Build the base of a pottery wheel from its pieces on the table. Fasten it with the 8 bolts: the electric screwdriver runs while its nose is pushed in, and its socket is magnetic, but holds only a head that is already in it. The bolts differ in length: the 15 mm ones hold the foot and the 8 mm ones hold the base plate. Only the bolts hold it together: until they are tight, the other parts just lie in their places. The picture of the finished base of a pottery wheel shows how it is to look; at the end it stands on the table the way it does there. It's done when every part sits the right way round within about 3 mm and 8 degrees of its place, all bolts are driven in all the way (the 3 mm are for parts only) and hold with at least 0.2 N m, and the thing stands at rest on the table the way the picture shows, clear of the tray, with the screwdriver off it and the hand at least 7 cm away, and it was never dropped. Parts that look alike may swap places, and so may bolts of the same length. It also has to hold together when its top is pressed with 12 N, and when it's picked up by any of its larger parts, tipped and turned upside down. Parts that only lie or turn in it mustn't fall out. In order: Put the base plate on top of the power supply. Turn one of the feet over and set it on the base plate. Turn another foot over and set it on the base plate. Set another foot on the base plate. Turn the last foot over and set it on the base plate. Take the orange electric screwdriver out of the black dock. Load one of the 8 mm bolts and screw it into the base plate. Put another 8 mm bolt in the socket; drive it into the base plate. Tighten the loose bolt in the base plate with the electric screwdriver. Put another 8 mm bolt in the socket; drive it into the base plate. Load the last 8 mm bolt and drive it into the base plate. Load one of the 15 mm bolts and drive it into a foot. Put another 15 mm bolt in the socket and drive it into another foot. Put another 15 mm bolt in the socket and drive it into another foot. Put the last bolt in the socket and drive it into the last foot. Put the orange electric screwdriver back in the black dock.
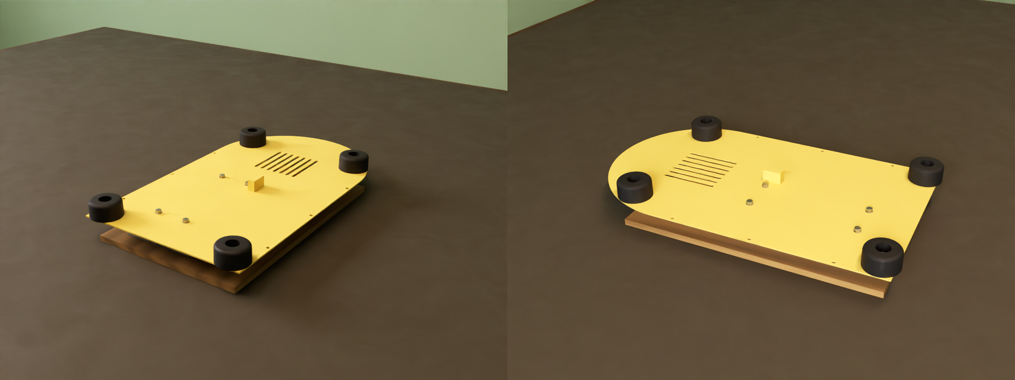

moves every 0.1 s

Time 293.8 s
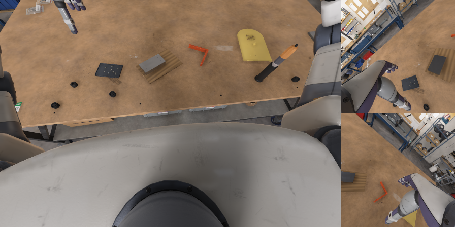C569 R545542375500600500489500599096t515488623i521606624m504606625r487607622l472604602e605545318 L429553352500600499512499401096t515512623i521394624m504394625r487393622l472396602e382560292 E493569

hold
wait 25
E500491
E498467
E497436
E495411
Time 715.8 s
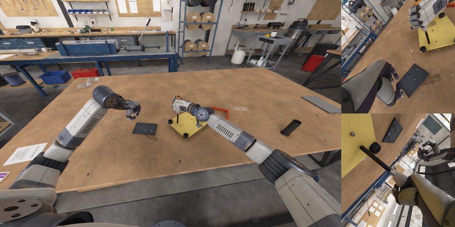C542 R509600397486505599402512485000t535564603i520538568m506537568r491533563l478531561e591593290 L452608365500600499463499407003t518466606i518440608m506456574r490459566l479460559e392600292 E512542

R500504501
R500505501r499510489
R500505501
R500505500
R500505500
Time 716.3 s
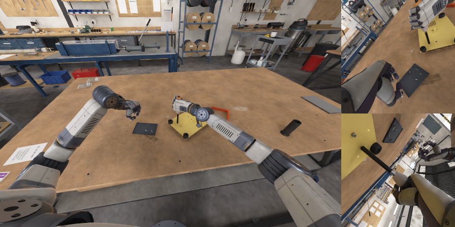C542 R510601397486506599402511485000t535564603i520538568m506537568r491533563l478531561e590594290 L452608365500600499463499407003t518466606i518440608m506456574r490459566l479460559e392600292 E512542

R499505500
R499505500
hold
hold
hold
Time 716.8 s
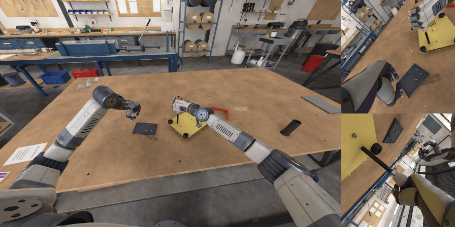C542 R509601398486506599402511485000t535564603i520538568m506537568r491533563l478531561e590594290 L452608365500600499463499407003t518466606i518440608m506456574r490459566l479460559e392600292 E512542

Ri502509490
Rl501508485
hold
hold
hold
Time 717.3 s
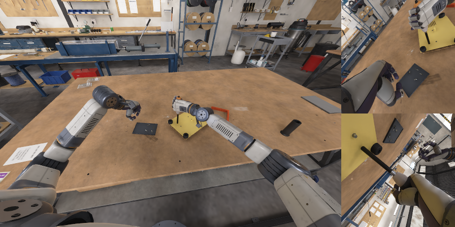C542 R509601398486506599402511485000t535564603i520538567m506537567r491533563l478531561e590594290 L452608365500600499463499407003t518466606i518440608m506456574r490459566l479460559e392600292 E512542

Rm499509490
Ri501509490
hold
R500504499
R500505499
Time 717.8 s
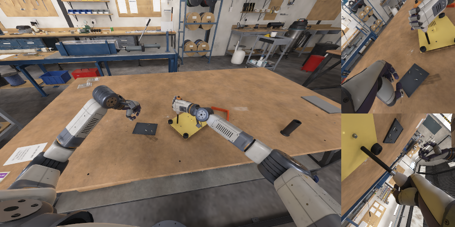C542 R509601397486506599402511485000t535564603i520538567m505537567r491533563l478531561e590594290 L452608365500600499463499407003t518466606i518440608m506456574r490459566l479460559e392600292 E512542

Rm500509490
Rl500508486
hold
hold
Ri500509489
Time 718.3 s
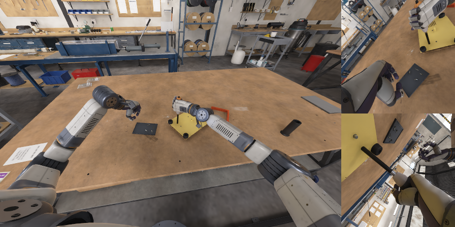C542 R510601397485506599402511485000t535564603i520538568m505537567r491533564l478531561e590594290 L452608365500600499463499407003t518466606i518440608m506456574r490459566l479460559e392600292 E512542

hold
hold
R499505500e494512495
hold
Ri501509490
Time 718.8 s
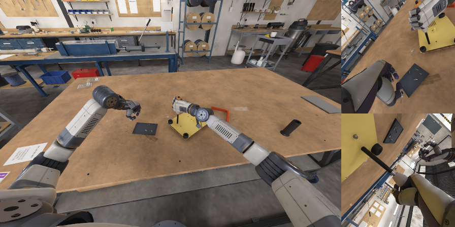C542 R509602397486506599402511485000t535564603i520538567m505537567r491533563l478531561e589596289 L452608365500600499463499407003t518466606i518440608m506456574r490459566l479460559e392600292 E512542

hold
R500505500
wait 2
Rl501509486
hold
R499505499
Ri502509490m501509490
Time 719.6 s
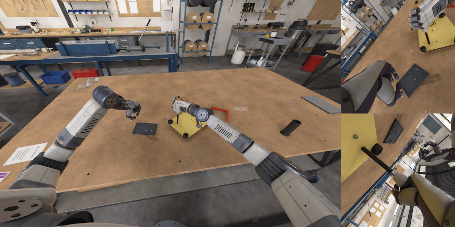C542 R509602398486506599402511485000t535564603i520538567m505537567r491533564l478531561e589596289 L452608365500600499463499407003t518466606i518440608m506456574r490459566l479460559e392600292 E512542

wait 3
Rm500509490
Ri501509490
hold
hold
Rl500508486
Rm499509490
hold
hold
R500506500
Ri500509490
hold
hold
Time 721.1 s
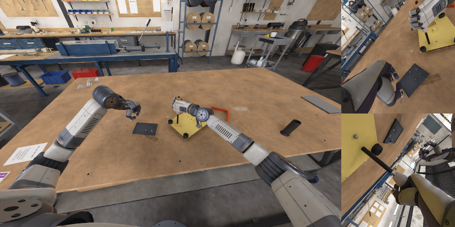C542 R510602398486506599402511485000t535564603i520538567m505537567r491533564l478531561e589596289 L452608365500600499463499407003t518466606i518440608m506456574r490459566l479460559e392600292 E512542

R499504499i501509490
R499503499
R499500499
R500497499
R500494499
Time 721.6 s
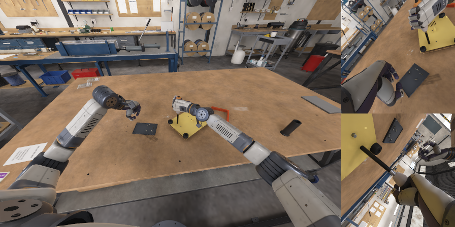C542 R510601397486506599402511485000t535564603i520538567m505537567r491533564l478531561e589596289 L452608365500600499463499407003t518466606i518440608m506456574r490459566l479460559e392600292 E512542

R500489500m500509490 L501500500500499500500t499501501
R500482500 L504499500500497500500
R500476499499500501500 L509498499501493500500i500499499
R501480498495501504500 L516498499501488500500t500501500
R502485498491501507500 L523500500501482500500t500502500i500498500
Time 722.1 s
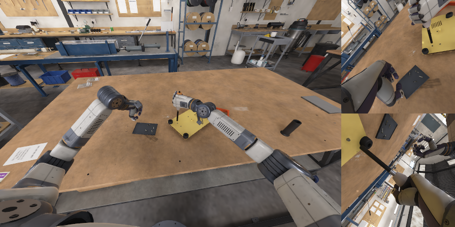C542 R510593397486508599401507486000t535564603i520538567m505537567r491533564l478531561e590594290 L456608365500600500474500403004t517467607i518439607m506456574r490459566l479460559e395602294 E512542

R503495497486502511500 L528501501501476500500
R504503496483502514500 L528502502501473500500t500502500i500498500
R503509493480502516500 L524504503502471499500
R502513492479502516500m500509491 L519507505502470499500t500502500
R501518490478502517500 L514510506502470500500
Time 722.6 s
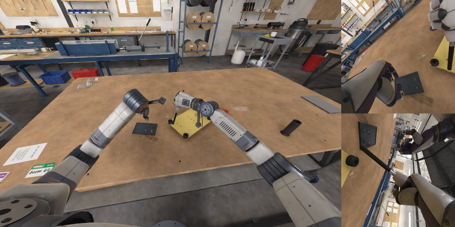C542 R511597394484535592403479491000t535564603i520538567m505537568r491533564l478531561e590596288 L468610367501600503523502403008t517470607i518437608m506456574r490459566l479460559e412607302 E512542

R500519490479503516500 L510511506501472500500i499499500
R500517491483502513500i502509490 L509510506501476500500e522499511
R499512492488501510500 L508509505501480500500e495472522
R499511493490501508500 L504509505501481500500e478451529
R499509494491501506500i501509490 L500511506501478500500e480440531
